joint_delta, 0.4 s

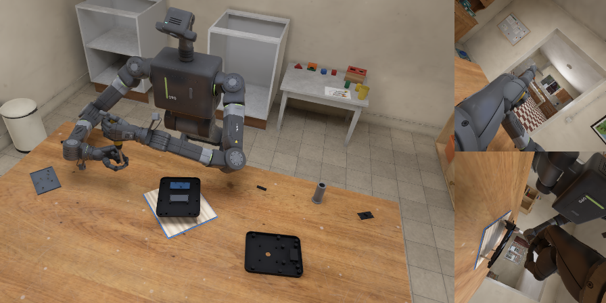R joints 32 39 -28 90 126 -85 -163, 430 -111 143, 38 91 -19, -92 38 0, 0, tips 17 39 106, 19 51 108, 7 45 63, -10 43 56, -22 42 51. L joints 56 16 -56 103 103 -20 45, 403 -168 369, -49 -86 12, -87 47 -16, 0, tips 66 -95 79, 22 -44 79, 5 -41 77, -11 -41 76, -29 -47 75. Torso joints 262. Base. Camera 1317 509 1126, -75 -17 -65, -28 96 7

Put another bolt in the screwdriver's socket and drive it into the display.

R504502502506502501509500t503520486i505481483m500500500r500500501l500500500 L503501498500498500503500t499499501i501500496m500499496r500500496l500500499 B500500500
